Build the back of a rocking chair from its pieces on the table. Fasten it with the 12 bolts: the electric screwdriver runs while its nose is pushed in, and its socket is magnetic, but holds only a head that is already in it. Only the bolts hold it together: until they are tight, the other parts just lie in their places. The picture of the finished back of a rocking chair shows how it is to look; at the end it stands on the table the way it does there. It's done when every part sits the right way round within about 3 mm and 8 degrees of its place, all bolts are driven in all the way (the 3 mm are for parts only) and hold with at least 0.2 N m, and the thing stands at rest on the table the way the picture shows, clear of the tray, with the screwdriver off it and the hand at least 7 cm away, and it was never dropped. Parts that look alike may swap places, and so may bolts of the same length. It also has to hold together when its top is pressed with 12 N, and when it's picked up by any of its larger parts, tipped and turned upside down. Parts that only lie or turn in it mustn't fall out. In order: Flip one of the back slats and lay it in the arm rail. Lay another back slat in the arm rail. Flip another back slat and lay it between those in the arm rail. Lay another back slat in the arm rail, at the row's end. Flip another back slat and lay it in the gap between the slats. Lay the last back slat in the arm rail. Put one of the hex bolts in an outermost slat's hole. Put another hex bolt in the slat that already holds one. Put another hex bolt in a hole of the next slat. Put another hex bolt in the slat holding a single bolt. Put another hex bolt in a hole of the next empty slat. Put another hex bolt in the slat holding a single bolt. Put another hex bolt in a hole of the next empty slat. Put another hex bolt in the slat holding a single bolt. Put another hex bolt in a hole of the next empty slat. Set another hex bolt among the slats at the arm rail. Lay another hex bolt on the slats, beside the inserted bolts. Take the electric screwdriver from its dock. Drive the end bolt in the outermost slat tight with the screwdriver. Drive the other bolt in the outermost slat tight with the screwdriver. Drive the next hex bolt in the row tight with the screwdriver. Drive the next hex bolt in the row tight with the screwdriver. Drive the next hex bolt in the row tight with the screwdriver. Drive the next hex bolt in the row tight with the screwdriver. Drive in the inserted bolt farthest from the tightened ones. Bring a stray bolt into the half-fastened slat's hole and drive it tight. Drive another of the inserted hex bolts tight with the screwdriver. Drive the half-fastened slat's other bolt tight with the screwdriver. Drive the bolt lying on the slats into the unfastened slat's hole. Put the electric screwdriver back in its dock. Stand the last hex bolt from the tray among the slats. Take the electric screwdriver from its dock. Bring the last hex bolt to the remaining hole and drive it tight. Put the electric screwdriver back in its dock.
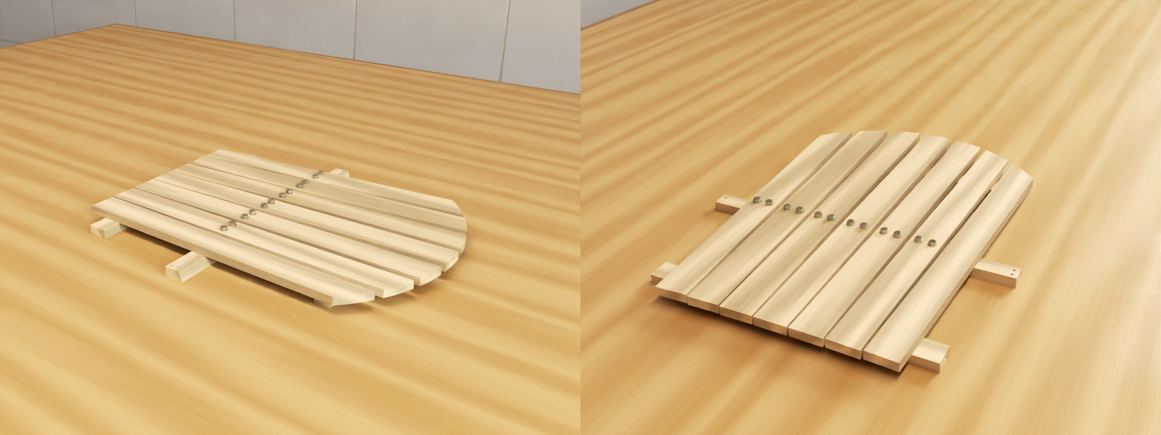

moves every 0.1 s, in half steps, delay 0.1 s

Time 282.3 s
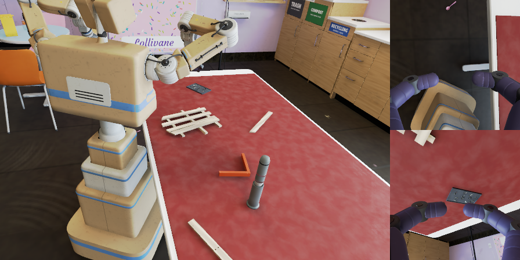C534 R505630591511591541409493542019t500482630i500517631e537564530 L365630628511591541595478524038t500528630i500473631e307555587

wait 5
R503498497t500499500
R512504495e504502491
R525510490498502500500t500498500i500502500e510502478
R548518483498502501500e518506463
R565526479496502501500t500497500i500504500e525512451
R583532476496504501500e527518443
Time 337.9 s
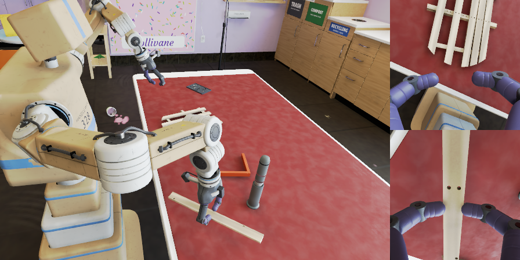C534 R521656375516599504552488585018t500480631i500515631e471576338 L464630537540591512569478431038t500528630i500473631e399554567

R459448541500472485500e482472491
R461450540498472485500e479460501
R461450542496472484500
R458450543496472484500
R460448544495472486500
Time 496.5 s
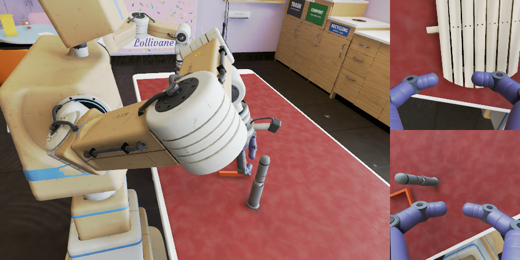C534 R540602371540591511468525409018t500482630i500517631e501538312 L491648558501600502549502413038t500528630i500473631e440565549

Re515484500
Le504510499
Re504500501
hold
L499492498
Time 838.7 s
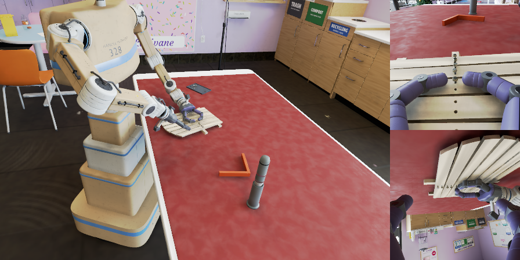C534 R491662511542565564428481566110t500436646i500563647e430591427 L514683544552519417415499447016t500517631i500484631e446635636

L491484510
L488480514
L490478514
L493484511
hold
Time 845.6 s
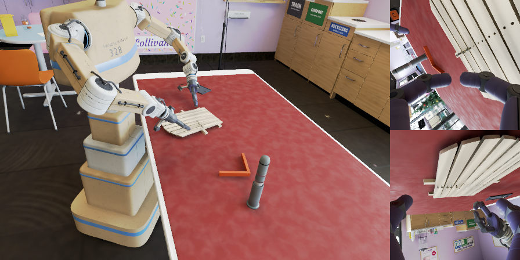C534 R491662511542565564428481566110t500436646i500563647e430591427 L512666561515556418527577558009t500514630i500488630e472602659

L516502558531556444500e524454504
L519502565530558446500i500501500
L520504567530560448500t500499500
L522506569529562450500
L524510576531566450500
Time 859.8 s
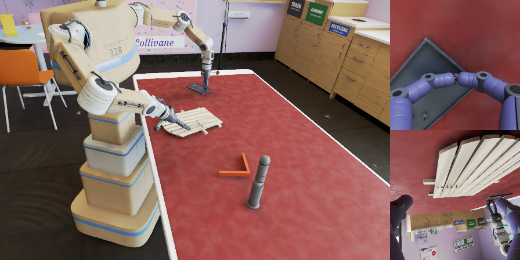C534 R491662511542565564428481566110t500436646i500563647e430591426 L529686648502599485508485401001t500510630i500492630e484580656

L498496500
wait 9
Li500506497
hold
hold
hold
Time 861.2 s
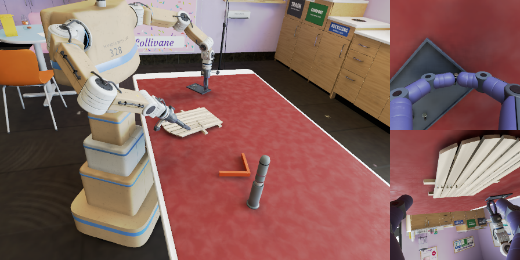C534 R491662511542565564428481566110t500436646i500563647e430591426 L529686648501599485508485401001t500510630i500492630e484580656

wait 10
L494494500504500501500
L491492502508500500500
L489492503512500501500
L486494507516500500500
L486500507518500501500
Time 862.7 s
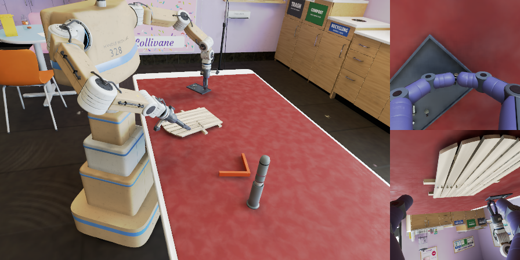C534 R491662511542565564428481566110t500436646i500563647e430591426 L528685649501599490508490401001t500510630i500492631e484579656

L488506505514500502500
L491510502508500502500
L494510500e502520490
hold
hold
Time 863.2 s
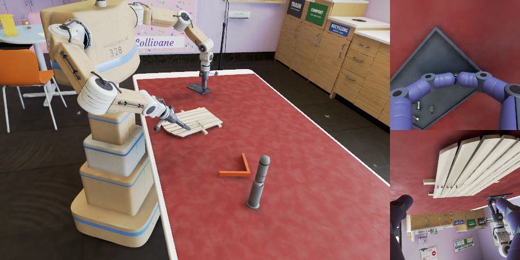C534 R491662511542565564428481566110t500436646i500563647e430591427 L526687650500600500508500400001t500510630i500492631e484580655

L498496500
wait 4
Lt500498499i500503498
Lt500499500i500501500
Lt500502500i500498500
Lt500504500i500496500
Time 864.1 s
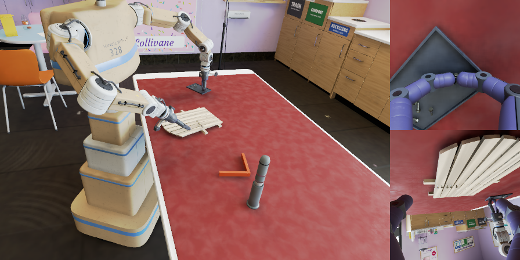C534 R491662511542565564428481566110t500436646i500563647e430591427 L526688651500600500508500400001t500510630i500492631e484581655

hold
Lt500502500i500496500
hold
hold
hold
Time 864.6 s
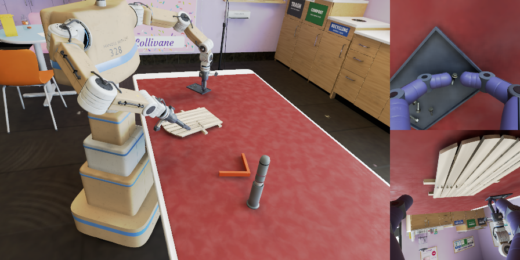C534 R491662511542565564428481566110t500436646i500563647e430591427 L526688651500600500508500400010t500514630i500488631e484581655

hold
L498484500
L498456501
L496448501
L496464499
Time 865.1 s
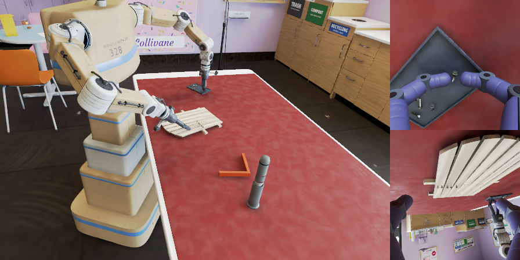C534 R491663511542565564428481566110t500436646i500563647e430591427 L526684651500600500508500400010t500514630i500487631e484578656

hold
hold
hold
hold
hold
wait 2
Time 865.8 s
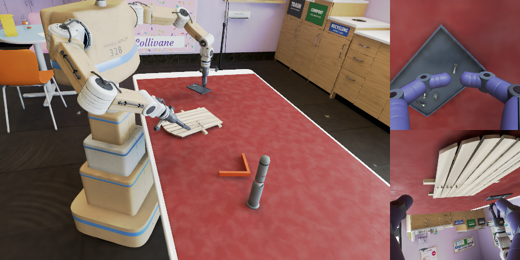C534 R491662511542565564428481566110t500436646i500563647e430591427 L526680651500600500508500400010t500514630i500487631e483576658

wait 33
Lt500499500
L496498499502522499500t500497499i500503498
L496500499502548499500t500495498i500506497
L496498499500544500500i500506497
Lt500501501i500499501
hold
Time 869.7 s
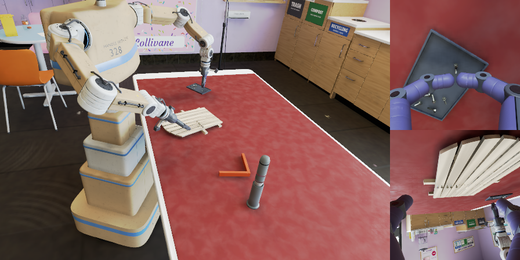C534 R491662511542565564428481566110t500436646i500563647e430591427 L526681651500600501483501401001t500509628i500492628e483575658

hold
hold
Li500499501
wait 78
L499500498
L499512498
L497522495
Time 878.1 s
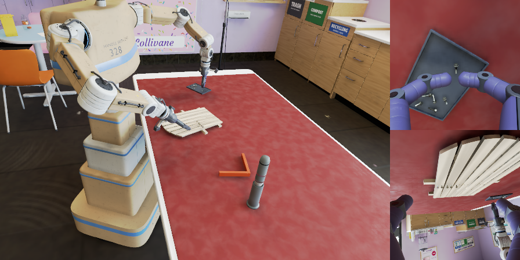C534 R491662511542565564428481566110t500436646i500563647e430591427 L526681651500600500483500401007t500512630i500488631e484575657

L497524497
L497520497
L498514500
L498510500
L498504500
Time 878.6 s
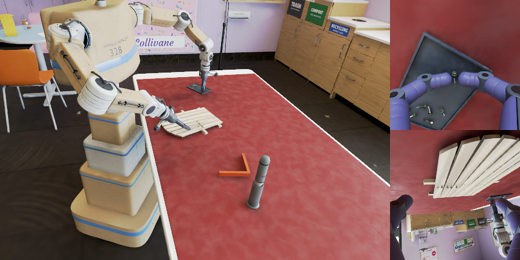C534 R491662511542565564428481566110t500436646i500563647e430591427 L526687651500600500483500401007t500512630i500488631e485580655

hold
hold
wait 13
L497498497
hold
hold
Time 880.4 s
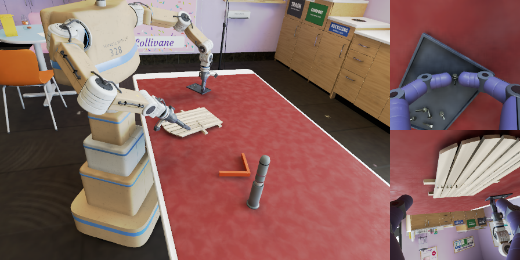C534 R491662511542565564428481566110t500436646i500563647e430591427 L526688651500600500483500401007t500512630i500488631e485580654

hold
hold
hold
hold
hold
hold
hold
hold
hold
hold
hold
hold
L498496500
hold
L498494501
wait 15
L497496497
hold
hold
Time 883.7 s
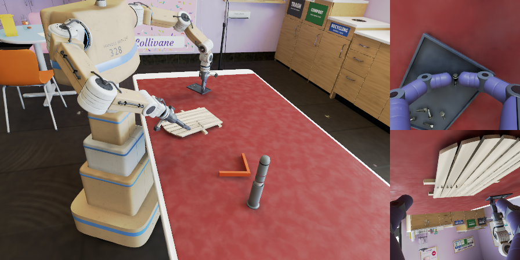C534 R491662511542565564428481566110t500436646i500563647e430591427 L526688651500600500483500401007t500512630i500488631e485580654

hold
hold
hold
hold
hold
hold
hold
hold
hold
hold
hold
hold
hold
L496498499
hold
hold
hold
L496496499
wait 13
L499496498
hold
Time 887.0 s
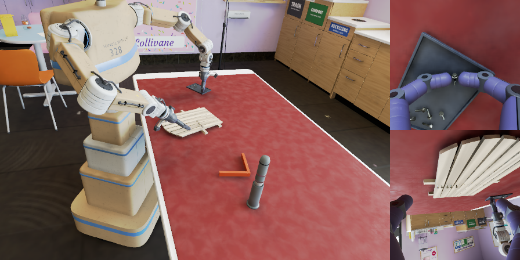C534 R491662511542565564428481566110t500436646i500563647e430591427 L526688651500600500483500401007t500512630i500488631e485580655

hold
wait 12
Lt500495500i500505500
hold
Lt500495500i500505500
Lt500500499i500501499
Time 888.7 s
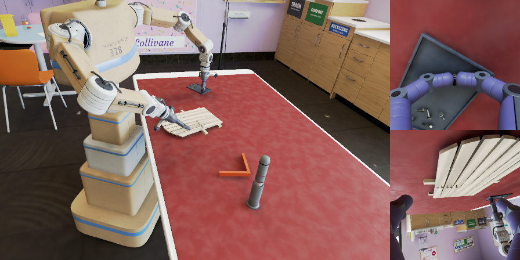C534 R491662511542565564428481566110t500436646i500563647e430591427 L526688651500600500483500401002t500509630i500491631e485580654

Lt500500498i500503497
hold
Lt500498499i500504498
Li500503499
hold
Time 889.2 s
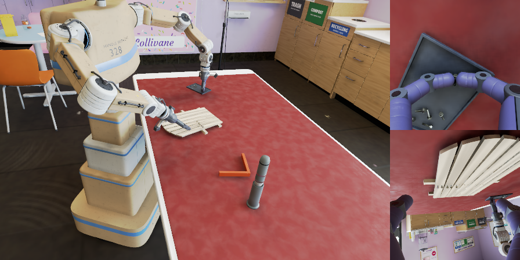C534 R491662511542565564428481566110t500436646i500563647e430591427 L526688651500600500483500401001t500510629i500492630e485580654

hold
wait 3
Li500504498
L498484500t500496498i500507497
L498466500
L498468500
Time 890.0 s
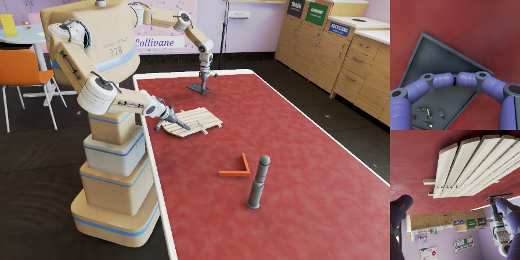C534 R491663511542565564428481566110t500436646i500563647e430591427 L526687651500600501483501401001t500509630i500492631e485580655

L496482499i500507496
Lt500495497
hold
L496496499
hold
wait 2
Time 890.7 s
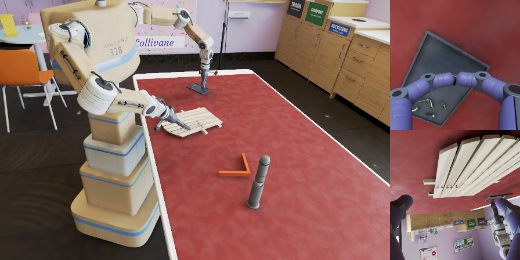C534 R491662511542565564428481566110t500436646i500563647e430591427 L526684651500600500483500401001t500509630i500492631e484577656

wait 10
L498504500
L498514500
L497516497
L496514499
L496508499
hold
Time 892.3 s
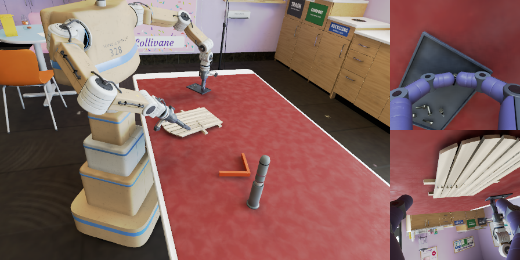C534 R491662511542565564428481566110t500436646i500563647e430591427 L525688651500600500483500401001t500509630i500492631e484580655

hold
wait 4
Lt500497499i500504498
Lt500499500i500501500
L498496500t500502500i500498500
Lt500503500i500497500
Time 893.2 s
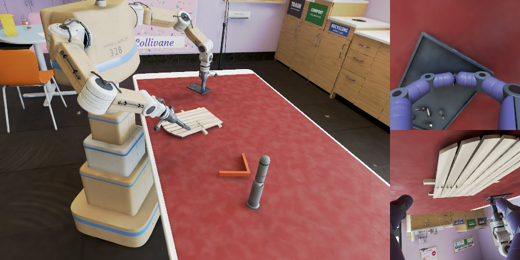C534 R491662511542565564428481566110t500436646i500563647e430591427 L525688651500600500483500401001t500509630i500492631e485580655

hold
hold
hold
hold
L497484497i500500499
L497458497
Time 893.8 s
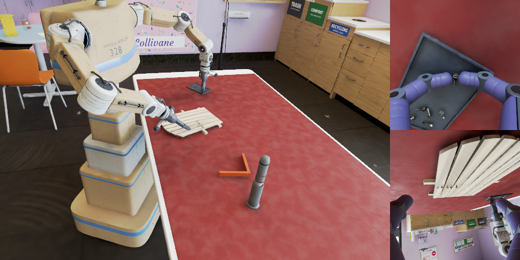C534 R491662511542565564428481566110t500436646i500563647e430591427 L526688651500600500483500401007t500512630i500489631e485580655

L499446498
L496464499
hold
L498496500
hold
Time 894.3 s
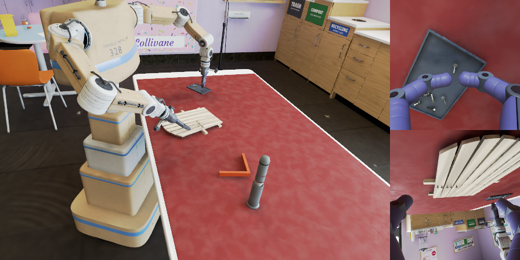C534 R491662511542565564428481566110t500436646i500563647e430591427 L525680650500600500483501401007t500512630i500489630e483575658

hold
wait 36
L497496497500502500500
L497496497500516500500
L497496497500532500500
L497498497500530500500
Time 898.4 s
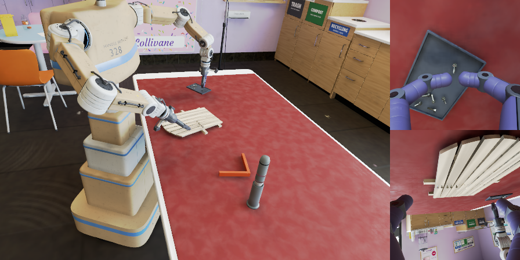C534 R491662511542565564428481566110t500436646i500563647e430591427 L525680650500600500479500402007t500512630i500489630e484575657

hold
L496496499500504498500
hold
L496496499500500500500
hold
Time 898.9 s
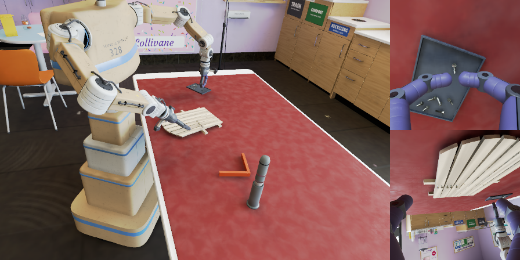C534 R491662511542565564428481566110t500436646i500563647e430591427 L525680650501600500465501406007t500512630i500489630e483574658

hold
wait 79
L498498500
L498510500
L498524500
L498526500
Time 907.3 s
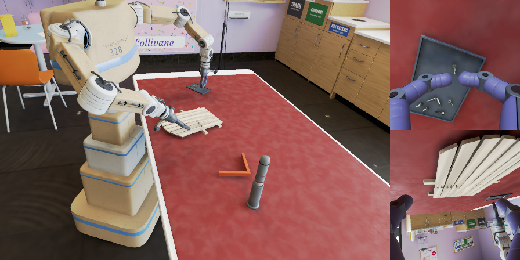C534 R491662511542565564428481566110t500436646i500563647e430591427 L525682650500600500465500406007t500512630i500489630e484575657

L498524500
L498518500
L498512500
hold
hold
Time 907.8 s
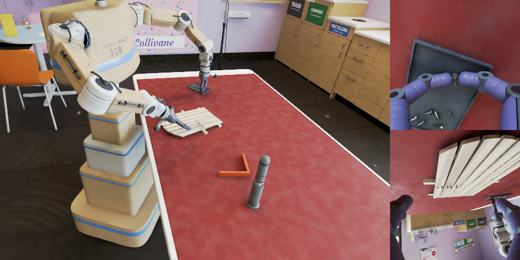C534 R491662511542565564428481566110t500436646i500563647e430591427 L525688651500600500465500406007t500512630i500489630e485580654

L498496500
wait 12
L497496497
hold
L496494499
hold
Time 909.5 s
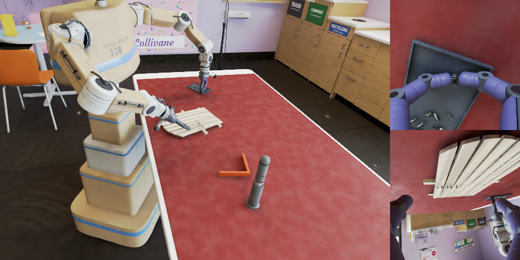C534 R491662511542565564428481566110t500436646i500563647e430591427 L525689650500600500465500406007t500512630i500489630e485580654

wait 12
Lt500495499i500505500
hold
Lt500495500
Lt500501500i500501499
Lt500499499i500503498
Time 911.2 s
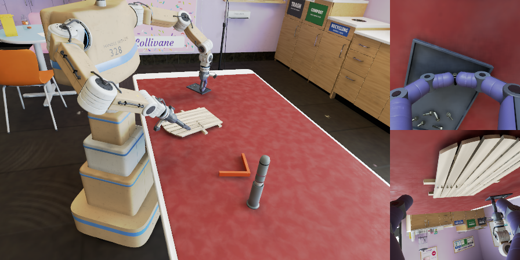C534 R491662511542565564428481566110t500436646i500563647e430591427 L525688650500600500465501406001t500509630i500491631e485580654

hold
Lt500498499i500504499
hold
hold
Li500503498
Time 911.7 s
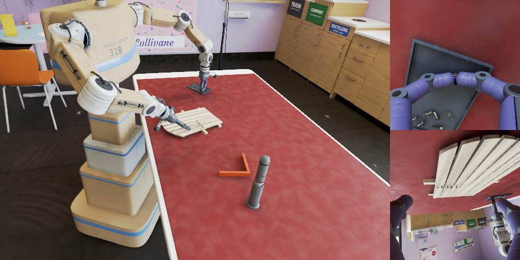C534 R491662511542565564428481566110t500436646i500563647e430591427 L525688650500600500465501406001t500509630i500492631e485580654

hold
hold
hold
L498494500t500497498i500505497
L498478500t500496497i500507496
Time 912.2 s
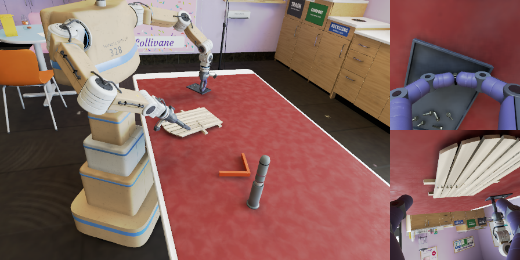C534 R491662511542565564428481566110t500436646i500563647e430591427 L525688650500600500465501406001t500510630i500492631e485580654

L496464499
L496470499
Lt500496498
hold
hold
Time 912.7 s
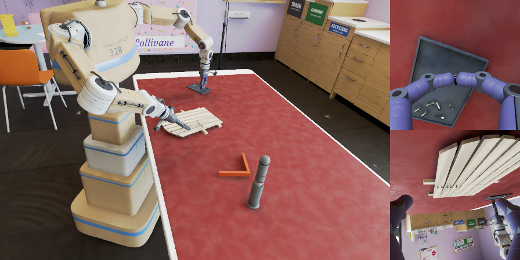C534 R491662511542565564428481566110t500436646i500563647e430591427 L525684651501600500465501406001t500509630i500492631e484576656

hold
hold
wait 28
L497496497500498500500
L495496495498492500500
L495494488497484497500
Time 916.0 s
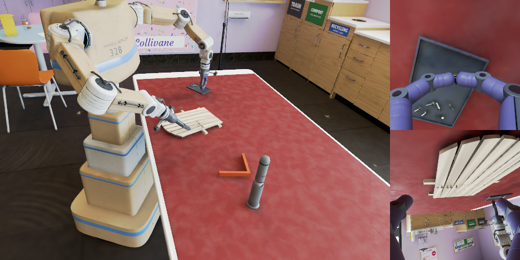C534 R491662511542565564428481566110t500436646i500563647e430591427 L525684650500600500466500406001t500509630i500492631e484576656

L496494484495476497500
L495494480493468496500
L494494476490462498500
L493494471490458498500
L493492471488458497500
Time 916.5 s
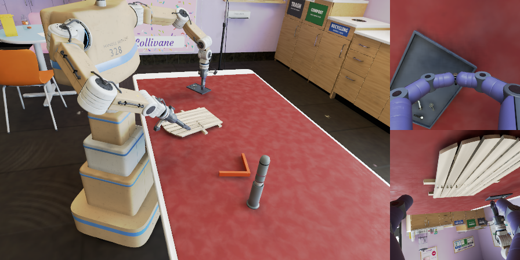C534 R491662511542565564428481566110t500436646i500563647e430591427 L525683646503600495489496401001t500509630i500492631e482577660

L495492472488458499500
L494492474488456499500
L492492473488458499500
L492492473487460501500
L493494471485458500500
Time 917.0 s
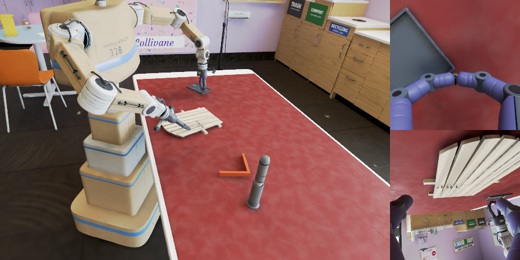C534 R491662511542565564428481566110t500436646i500563647e430591427 L524682639508599487528486405001t500509630i500492631e478578664

L495494472485458500500
L494494474485460502500
L495494472485460502500
L493494471484458504500
L495494472484458504500
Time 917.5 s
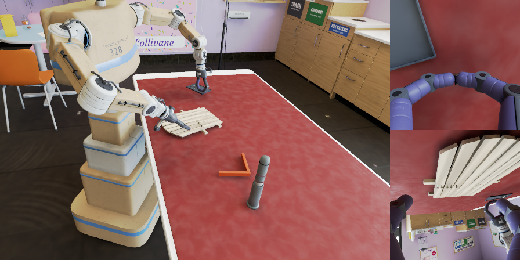C534 R491662511542565564428481566110t500436646i500563647e430591427 L523681632513597479559476423001t500509630i500492631e475580667

L495494472484458506500
L495494472484460506500
L493492471484460506500
L492494473484460506500
L493492471482462508500
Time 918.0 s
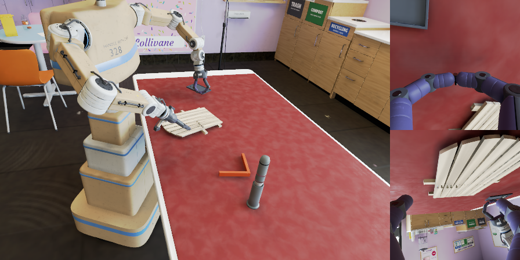C534 R491662511542565564428481566110t500436646i500563647e430591427 L522680624518594471586471458001t500509630i500492631e472582669

L493494471482462508500e498502501
L495494472482460508500
L495494472481462510500
L494494474481462512500
L494494474479462511500
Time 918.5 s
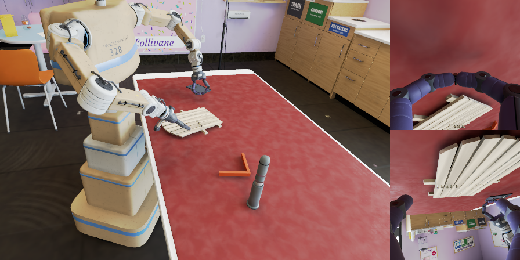C534 R491662511542565564428481566110t500436646i500563647e430591427 L522680616522590463597474496001t500509630i500492631e470583670

L492494473479462511500
L494494474481464512500
L494494474481464512500
L495494472478464513500
L495494472478464513500
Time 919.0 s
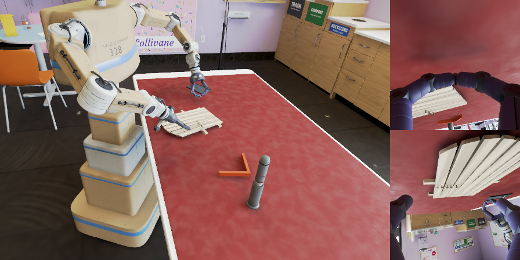C534 R491662511542565564428481566110t500436646i500563647e430591427 L521679609527585455594488533001t500509630i500492631e469585671

L495494472478464515500
L493494471478464515500
L492494473478466515500
L495494472477466517500
L497494472477468517500
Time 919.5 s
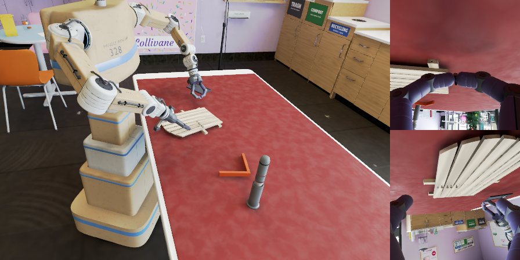C534 R491662511542565564428481566110t500436646i500563647e430591427 L520678603531580449580507560001t500510630i500492631e467588671

L496494474477468517500
L494494474475468516500
L495494472475468516500
L493496471475468518500
L495496472475470518500
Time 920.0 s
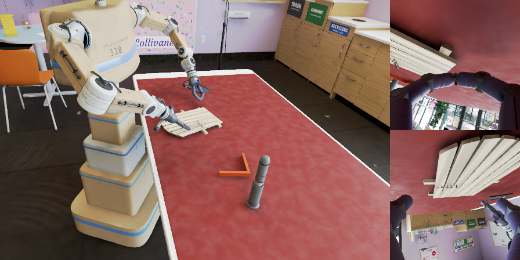C534 R491662511542565564428481566110t500436646i500563647e430591427 L520677595536573442552536577001t500510630i500492631e466592671

L495496472474470520500e504512491
L492496473474470520500
L493496471474472520500
L493496471474472522500
L495494472474472522500
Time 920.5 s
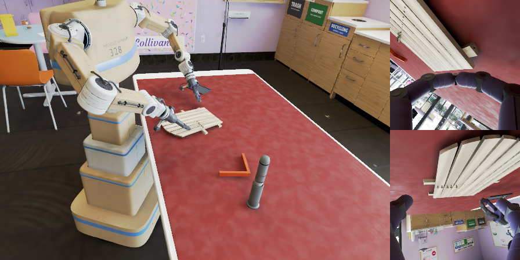C534 R491662511542565564428481566110t500436646i500563647e430591427 L519677588539567437525559577001t500510630i500492631e465596669

L495494472474474522500
L496494474474474522500
L496494474474474522500
L495496472474474522500
L495494472472476522500
